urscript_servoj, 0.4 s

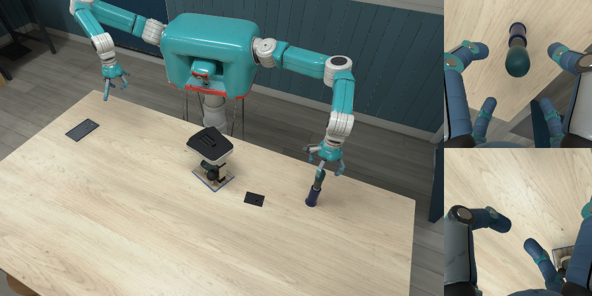R joints 123 93 -111 131 -68 78 143, 329 -329 300, 0 0 -100, 0 100 0, 24, tips 0 -19 111, 95 0 110, 0 19 111, -96 0 109. L joints 66 87 -64 72 -82 89 -109, 462 587 239, 0 1 -100, -34 -94 -1, 83, tips 0 49 123, 48 0 123, 0 -48 123, -48 0 123. Torso joints 446. Base. Camera 1210 449 1079, -64 -22 -74, -31 95 -1
servoj([2.1424, 1.6215, -1.9445, 2.2837, -1.1871, 1.3618, 2.5013]) # right
rq_move(207) # right
set_thumb([0.000, -0.019, 0.111]) # right
set_index([0.095, 0.000, 0.110]) # right
set_middle([0.000, 0.019, 0.111]) # right
set_ring([-0.096, 0.000, 0.109]) # right
servoj([1.1576, 1.5105, -1.1256, 1.2611, -1.4325, 1.5498, -1.9014]) # left
rq_move(87) # left
set_thumb([0.000, 0.049, 0.123]) # left
set_index([0.048, 0.000, 0.123]) # left
set_middle([0.000, -0.048, 0.123]) # left
set_ring([-0.048, 0.000, 0.123]) # left
set_torso([0.446])
set_base([0.000, 0.000, 0.0000])

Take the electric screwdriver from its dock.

servoj([2.1422, 1.6209, -1.9446, 2.2829, -1.1864, 1.3621, 2.5008]) # right
set_index([0.097, 0.000, 0.108]) # right
set_ring([-0.097, 0.000, 0.109]) # right
servoj([1.0585, 1.4684, -1.1489, 1.2659, -1.4555, 1.4259, -1.8894]) # left
rq_move(86) # left
set_thumb([0.000, 0.048, 0.123]) # left
set_index([0.049, 0.000, 0.123]) # left
set_middle([0.000, -0.049, 0.124]) # left
set_ring([-0.049, 0.000, 0.123]) # left
set_base([0.000, 0.000, -0.0004])
